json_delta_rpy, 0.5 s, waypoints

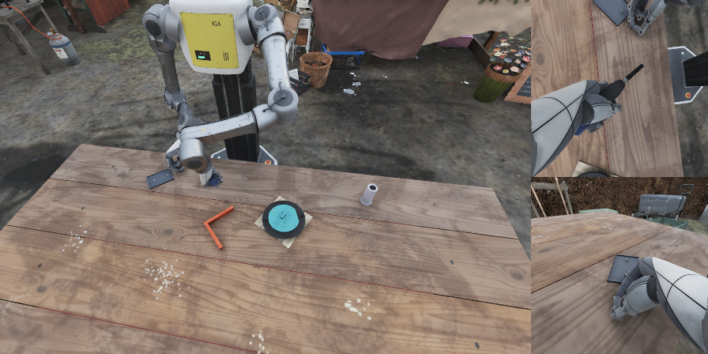R 484 -127 3, 44 28 -85, 51 -86 -3, 0, tips 18 44 122, 19 58 124, 7 47 80, -11 43 72. L 564 131 111, -48 61 -62, -18 63 76, 0, tips 25 -80 122, 25 -84 102, 6 -54 85, -13 -42 80. Base. Camera 1152 409 870, -62 -12 -78, -16 99 -2

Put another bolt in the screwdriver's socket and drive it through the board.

{"right": {"position": {"x": -0.1, "y": 0.2, "z": -1.4}, "rotation": {"roll": 0.0, "pitch": 0.1, "yaw": 0.1}, "thumb": {"thumb_x": 0.2, "thumb_y": 6.0, "thumb_z": -2.5}, "index": {"index_x": 1.0, "index_y": -5.0, "index_z": -2.0}, "middle": {"middle_x": 0.1, "middle_y": 0.0, "middle_z": -5.5}, "ring": {"ring_x": 0.0, "ring_y": 0.1, "ring_z": -5.4}}, "left": {"position": {"x": 0.2, "y": -0.3, "z": 0.5}, "rotation": {"roll": -0.2, "pitch": -0.1, "yaw": 0.0}, "thumb": {"thumb_x": 3.6, "thumb_y": -15.5, "thumb_z": -12.8}, "index": {"index_x": -0.1, "index_y": 6.0, "index_z": -1.2}, "middle": {"middle_x": -0.1, "middle_y": 0.6, "middle_z": -3.8}, "ring": {"ring_x": -0.4, "ring_y": -0.3, "ring_z": -5.8}}, "base": {"forward": 0.0, "left": -0.1, "turn_left": 0.0}}
